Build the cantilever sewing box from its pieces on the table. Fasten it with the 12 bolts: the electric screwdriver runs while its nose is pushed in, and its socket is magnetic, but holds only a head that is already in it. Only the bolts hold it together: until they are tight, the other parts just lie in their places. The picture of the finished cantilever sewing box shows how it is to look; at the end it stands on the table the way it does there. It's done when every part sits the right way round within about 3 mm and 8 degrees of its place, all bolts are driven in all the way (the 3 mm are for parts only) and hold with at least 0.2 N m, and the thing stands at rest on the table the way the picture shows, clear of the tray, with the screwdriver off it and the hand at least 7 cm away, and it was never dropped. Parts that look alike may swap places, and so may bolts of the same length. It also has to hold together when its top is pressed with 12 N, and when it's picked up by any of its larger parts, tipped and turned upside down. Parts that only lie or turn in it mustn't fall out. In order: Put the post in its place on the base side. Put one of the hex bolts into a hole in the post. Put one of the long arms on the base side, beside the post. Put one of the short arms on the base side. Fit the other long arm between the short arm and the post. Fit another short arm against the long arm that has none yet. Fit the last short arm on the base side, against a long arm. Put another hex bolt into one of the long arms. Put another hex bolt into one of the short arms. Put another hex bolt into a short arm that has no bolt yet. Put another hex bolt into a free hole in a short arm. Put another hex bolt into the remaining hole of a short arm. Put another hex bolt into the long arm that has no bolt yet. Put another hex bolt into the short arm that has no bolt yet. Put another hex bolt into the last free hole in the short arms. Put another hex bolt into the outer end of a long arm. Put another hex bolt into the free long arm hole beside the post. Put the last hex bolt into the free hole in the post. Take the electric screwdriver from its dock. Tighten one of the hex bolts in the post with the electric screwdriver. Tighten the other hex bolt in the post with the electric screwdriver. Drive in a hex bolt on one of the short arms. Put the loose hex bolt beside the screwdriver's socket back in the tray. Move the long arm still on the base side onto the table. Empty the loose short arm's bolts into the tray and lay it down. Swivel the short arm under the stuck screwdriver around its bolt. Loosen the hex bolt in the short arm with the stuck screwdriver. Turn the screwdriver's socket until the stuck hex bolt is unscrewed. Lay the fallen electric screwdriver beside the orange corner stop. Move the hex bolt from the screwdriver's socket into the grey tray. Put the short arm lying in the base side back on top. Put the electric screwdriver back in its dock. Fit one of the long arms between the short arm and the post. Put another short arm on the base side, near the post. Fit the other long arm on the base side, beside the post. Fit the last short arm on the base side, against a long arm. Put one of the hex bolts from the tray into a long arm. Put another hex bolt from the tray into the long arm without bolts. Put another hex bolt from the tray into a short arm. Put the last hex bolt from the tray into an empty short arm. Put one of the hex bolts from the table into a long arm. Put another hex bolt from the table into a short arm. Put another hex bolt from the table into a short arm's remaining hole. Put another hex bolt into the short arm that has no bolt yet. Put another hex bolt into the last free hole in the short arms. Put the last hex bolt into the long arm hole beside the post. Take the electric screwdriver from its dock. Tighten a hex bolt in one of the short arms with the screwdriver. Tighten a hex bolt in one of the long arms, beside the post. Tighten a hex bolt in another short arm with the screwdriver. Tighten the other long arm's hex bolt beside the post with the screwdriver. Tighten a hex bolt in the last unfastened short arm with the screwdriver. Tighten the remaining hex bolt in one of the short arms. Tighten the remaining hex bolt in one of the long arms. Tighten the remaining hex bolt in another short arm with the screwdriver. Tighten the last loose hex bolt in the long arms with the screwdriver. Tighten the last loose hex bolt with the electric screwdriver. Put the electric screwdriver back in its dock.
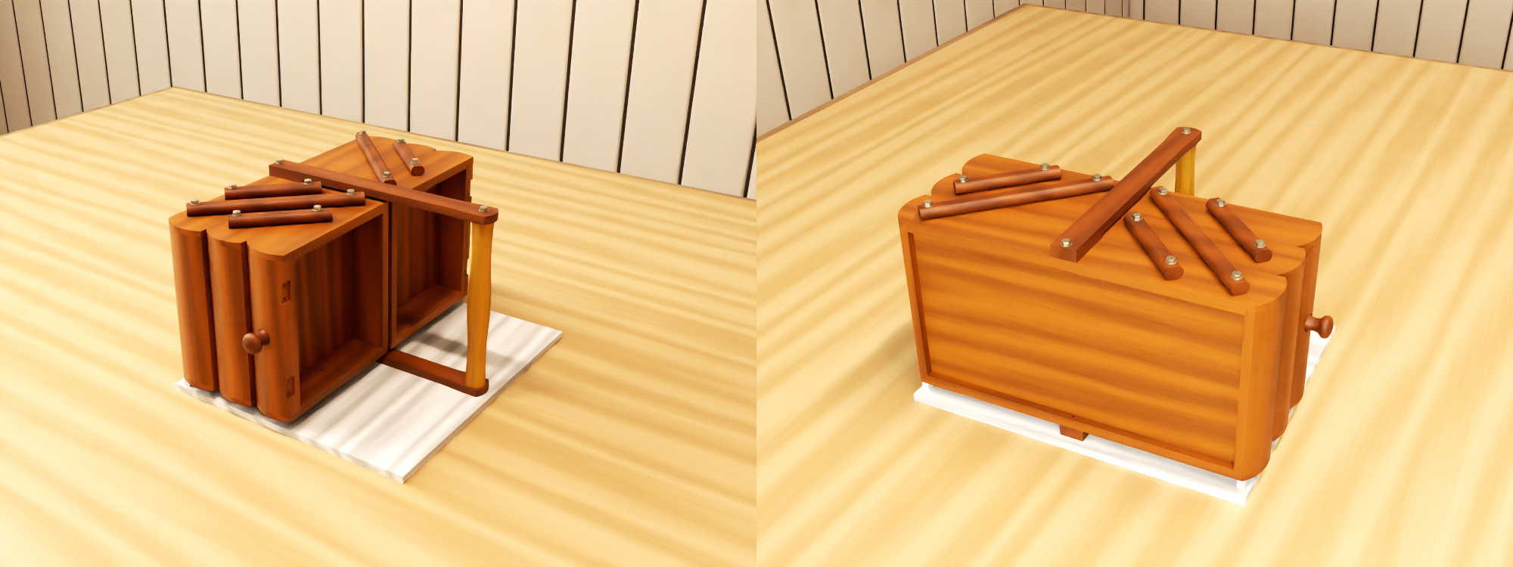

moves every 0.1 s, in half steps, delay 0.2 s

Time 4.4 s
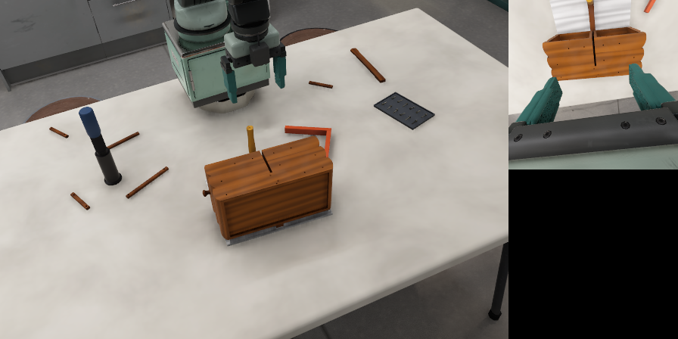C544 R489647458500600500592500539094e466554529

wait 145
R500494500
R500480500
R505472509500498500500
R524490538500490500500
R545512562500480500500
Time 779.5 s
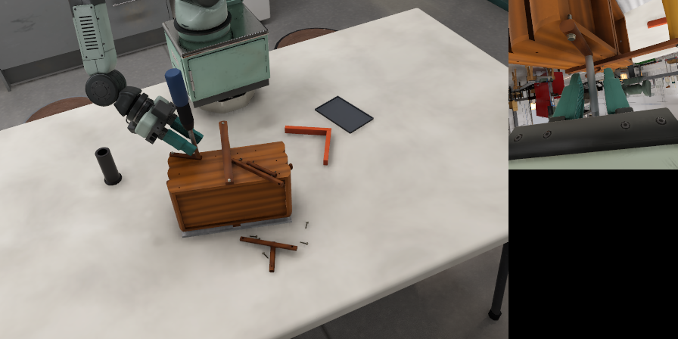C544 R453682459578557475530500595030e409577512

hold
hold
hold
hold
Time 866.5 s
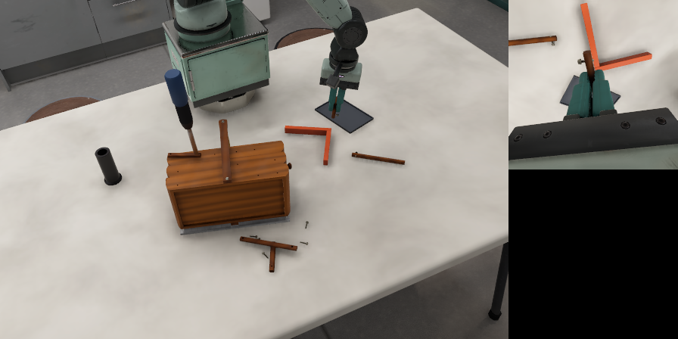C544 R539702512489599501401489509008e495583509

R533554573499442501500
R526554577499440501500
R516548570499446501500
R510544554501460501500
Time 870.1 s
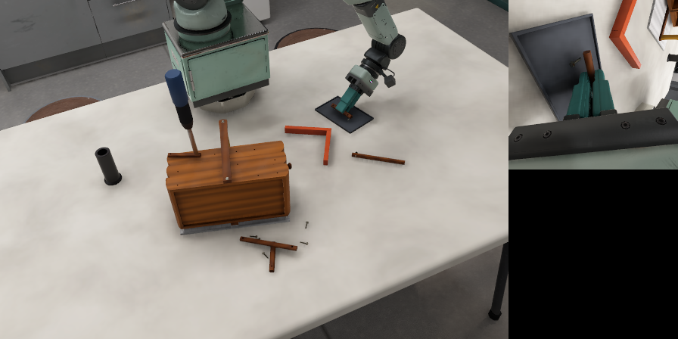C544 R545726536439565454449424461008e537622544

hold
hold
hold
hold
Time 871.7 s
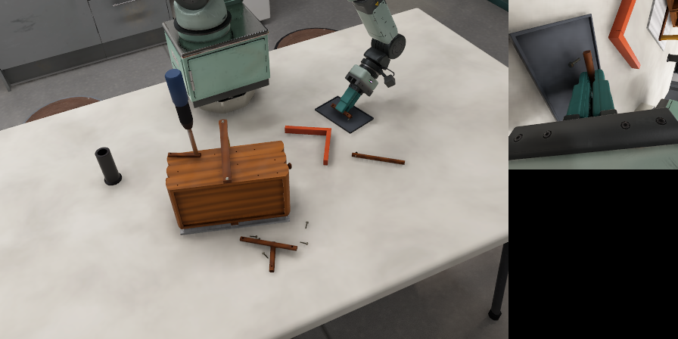C544 R545725536439565454449424461008e538620546

hold
R499498499
R497496497
hold
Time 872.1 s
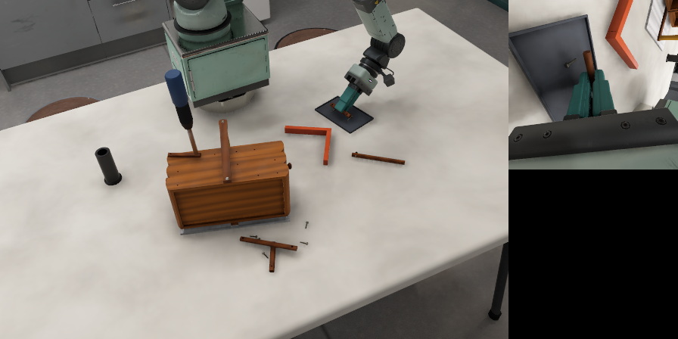C544 R544724536439565454449424461008e537619545

R499496499
R499496499
R497496497
R497496497
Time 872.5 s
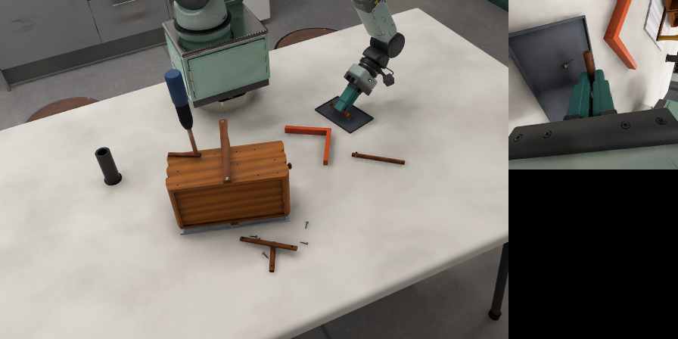C544 R544724535439565454449424461008e537618545

R497496500
R497494500
R499488499
R500484500
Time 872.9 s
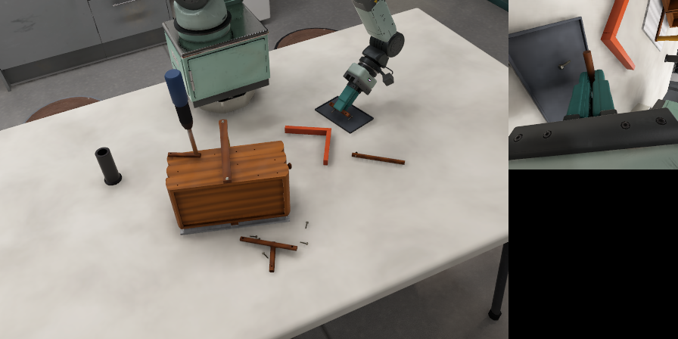C544 R543723535439565454449424461008e537617545

R500484500
R500486500
hold
hold
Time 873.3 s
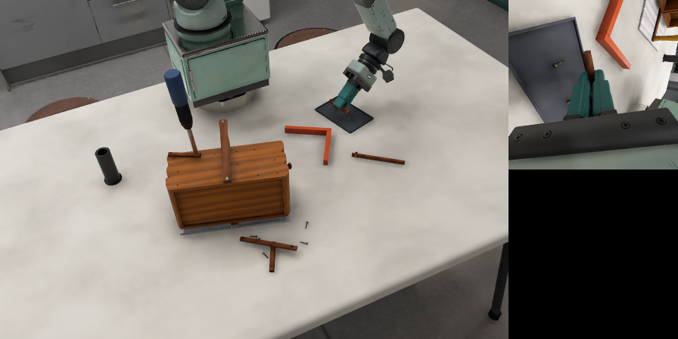C544 R543720535439565454449424461008e536614544

R500500500
hold
Re505494520
hold
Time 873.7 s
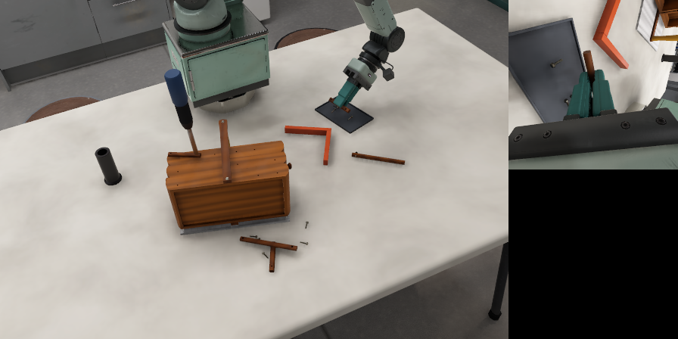C544 R543719535439565454449424461008e536614544

hold
R500500500
hold
hold
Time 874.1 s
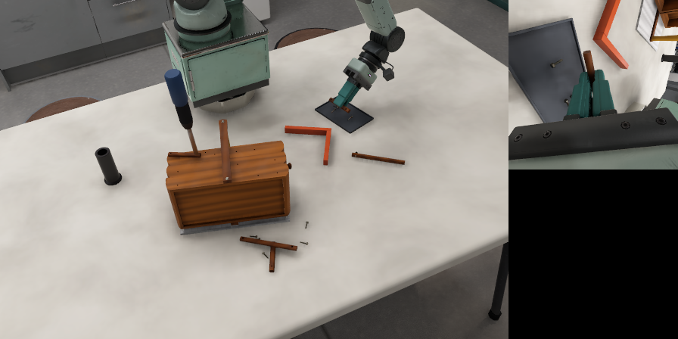C544 R543719535439565454449424461008e536613547

hold
hold
hold
hold
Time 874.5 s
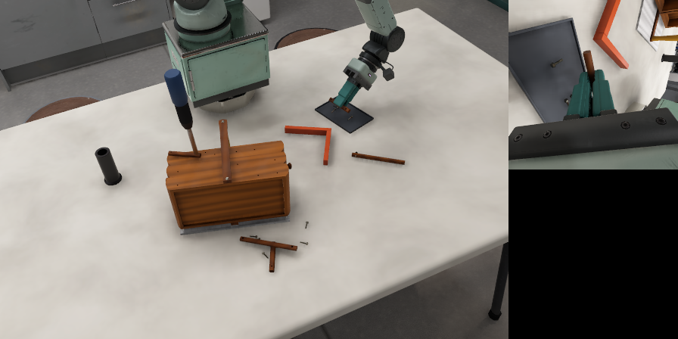C544 R543719535439565454449424461008e536613547

hold
hold
hold
hold
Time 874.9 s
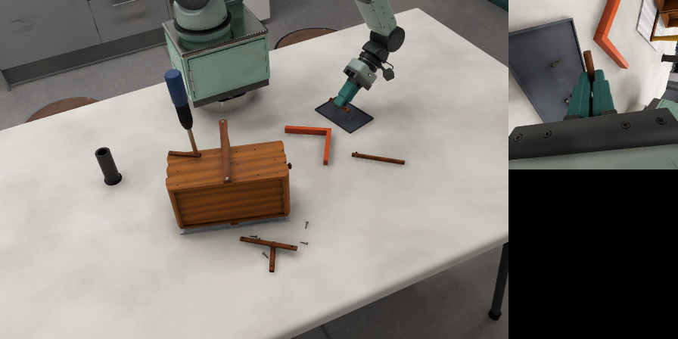C544 R543719535439565454449424461008e536613547

hold
hold
hold
hold
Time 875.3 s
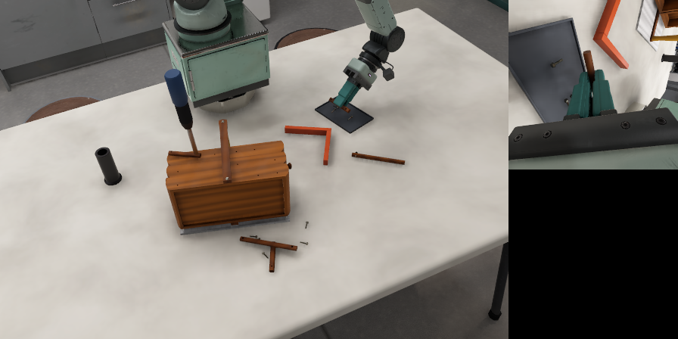C544 R543719535439565454449424461008e536613547

hold
hold
hold
hold
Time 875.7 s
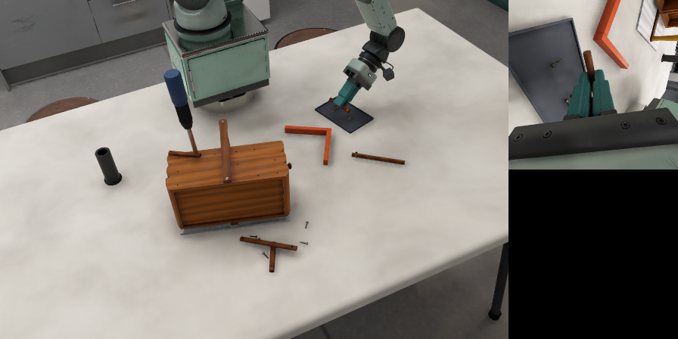C544 R543719535439565454449424461008e536613547

hold
hold
hold
hold
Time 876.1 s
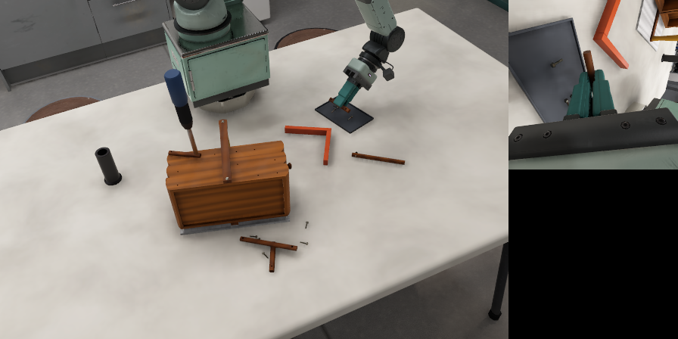C544 R543719535439565454449424461008e536613547

hold
hold
hold
R506494500503500497500
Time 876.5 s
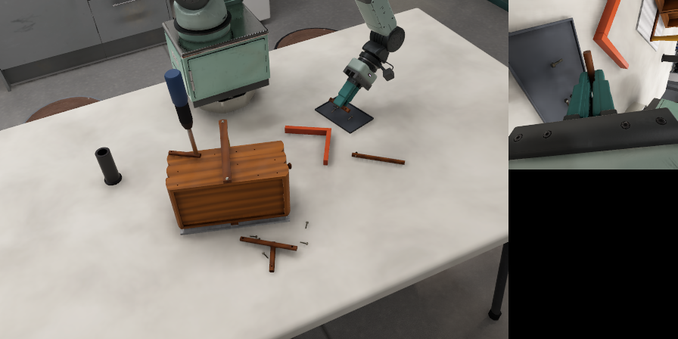C544 R543719535439565454449424461008e536613547

R511486500506500492500
R531490501515500481500
R552502503525500465500
R571508505534500454500
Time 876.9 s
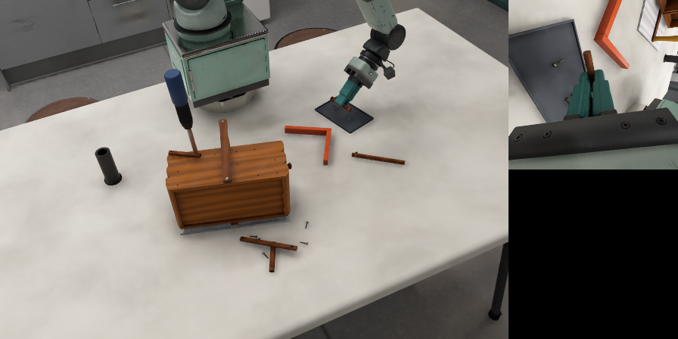C544 R545717535442569456445427458008e535609545

R576510508538500450500
R580508507539500448500
R580504507539500448500
R582504508540500449500
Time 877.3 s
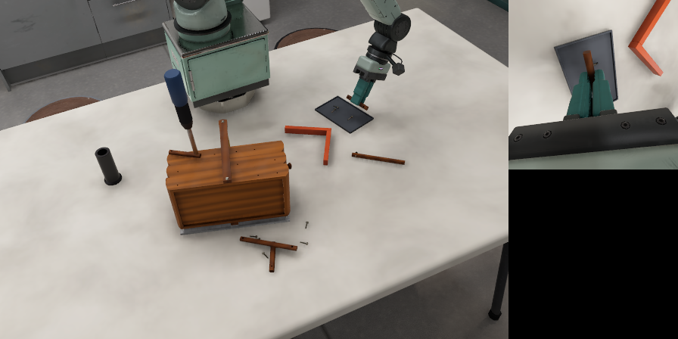C544 R561719536470593477427462444008e527601533

R582502508541500448500
R579502508539500448500
R579500508539500448500
R576498508538500450500
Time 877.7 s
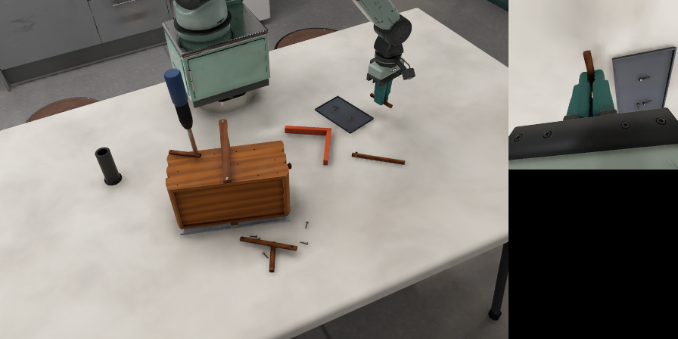C544 R578719538508599507421510439008e518603517

R572498507536500453500
R558506503528500460500
R540520501521500472500
R521526502510500485500
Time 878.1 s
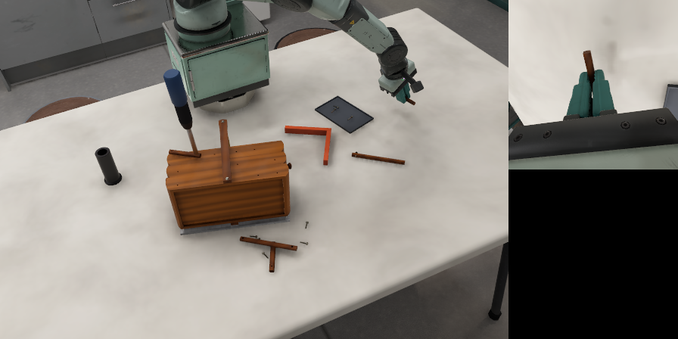C544 R594719540540586532432552447008e509620501

R507526502
R500516500501500499500
R499508501
R500502500
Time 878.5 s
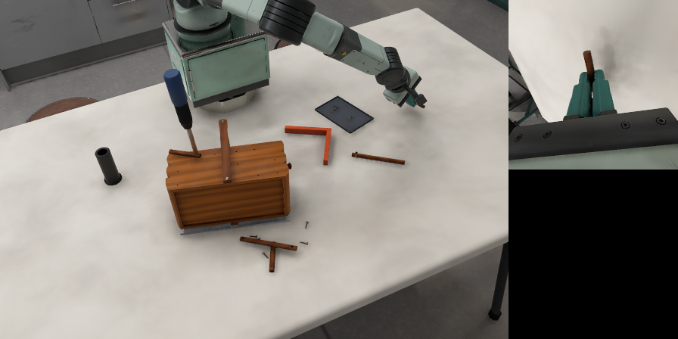C544 R598724540548579538438561451008e507629498

hold
hold
hold
R500504500
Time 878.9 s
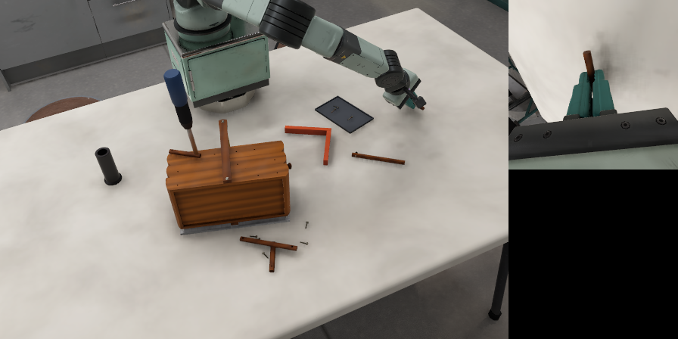C544 R598725540548579538438562451008e507630498

R500506500
R500508500
R500508500
R500508500
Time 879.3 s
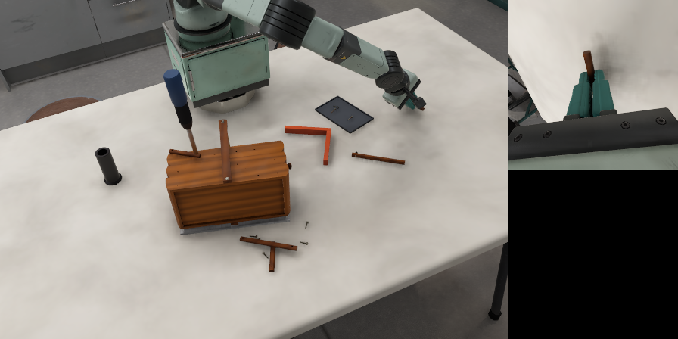C544 R598725540548579538438562451008e507631498

R500508500
hold
hold
hold
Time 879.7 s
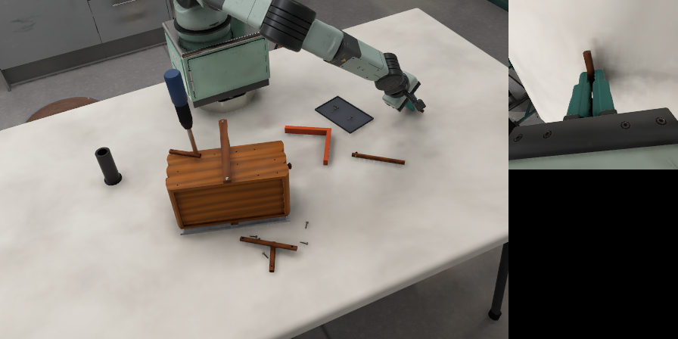C544 R598727540548579538438561452008e508632498

hold
hold
R500500500500500500515
R500500500500500500506
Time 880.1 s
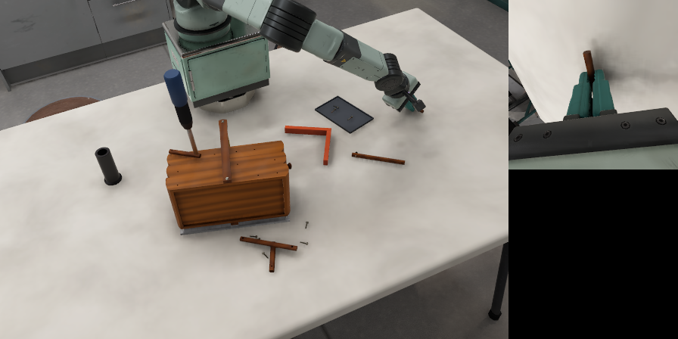C544 R598727540548579538438561452008e508632498

hold
hold
R497498497
R496494496
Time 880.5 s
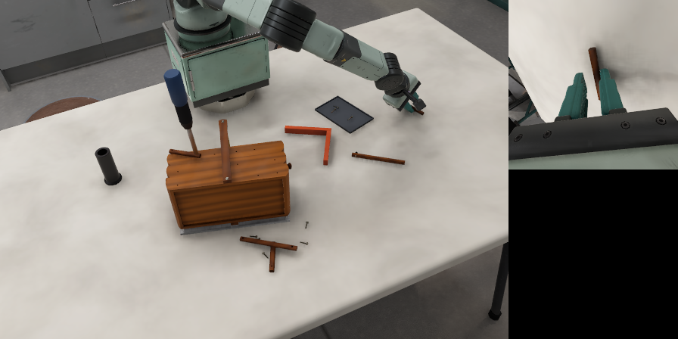C544 R598727540548579538438562452014e508632498

R496490496
R494490497
R494488497
R494484497
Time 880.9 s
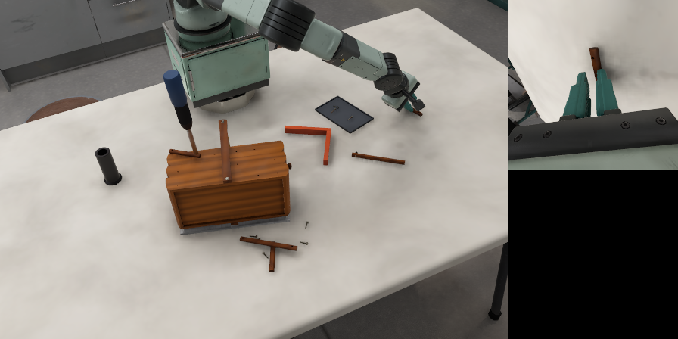C544 R597726540548579538438562451014e506630497

R497472497
R499460499
R500454500
R500452500
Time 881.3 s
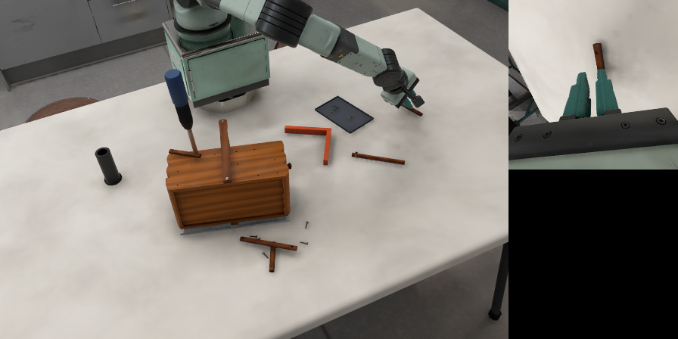C544 R596721539548579538438562452014e505625497

R500458500
R500468500
R500482500
R500492500
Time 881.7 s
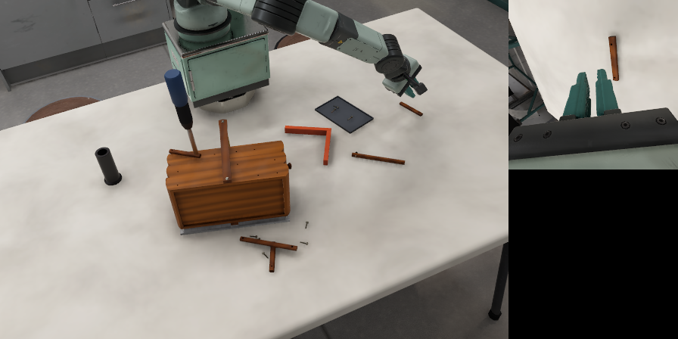C544 R596711539548579538438561451014e503619496

hold
hold
hold
Re497506497
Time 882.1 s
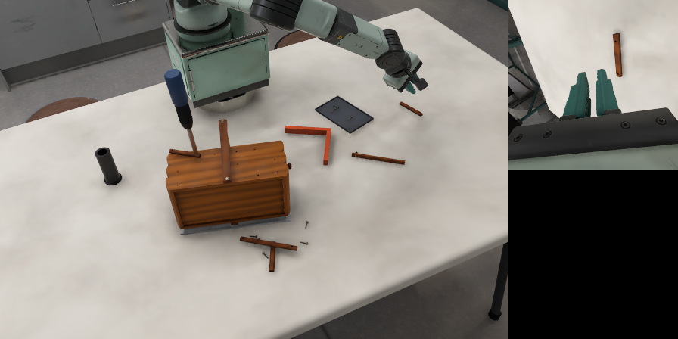C544 R596709539548579538438561451014e503618496

hold
R500500500
hold
hold
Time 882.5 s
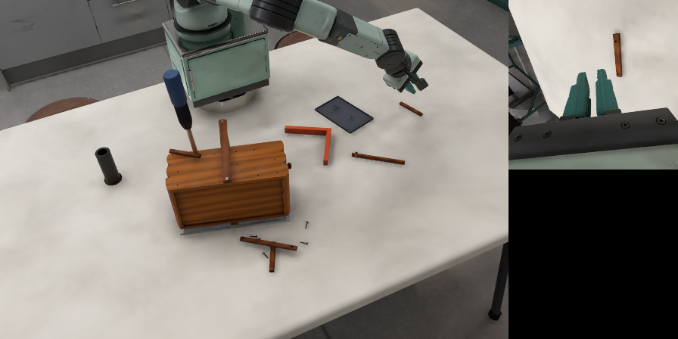C544 R596709539548579538438561451014e503619496

hold
hold
hold
hold
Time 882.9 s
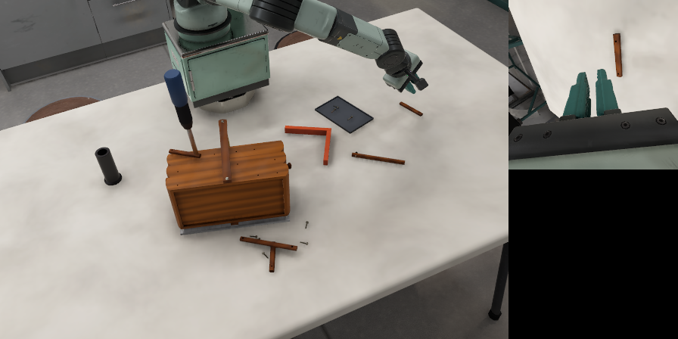C544 R596709539548579538438562451014e503619496

hold
hold
hold
hold
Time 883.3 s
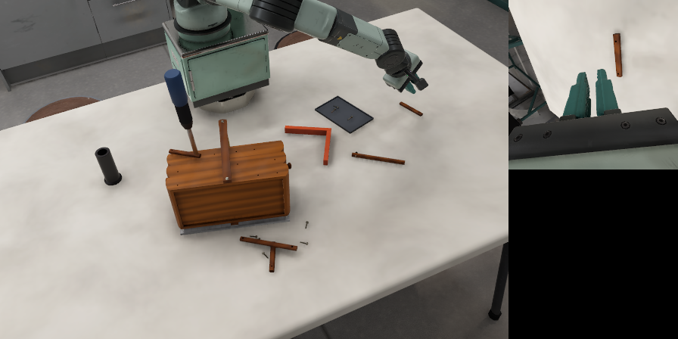C544 R596709539548579538438562451014e503619496

hold
hold
hold
hold
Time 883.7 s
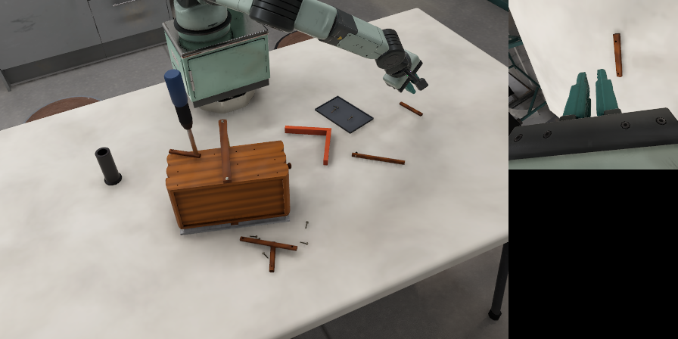C544 R596709539548579538438562451014e503619496

hold
hold
hold
hold
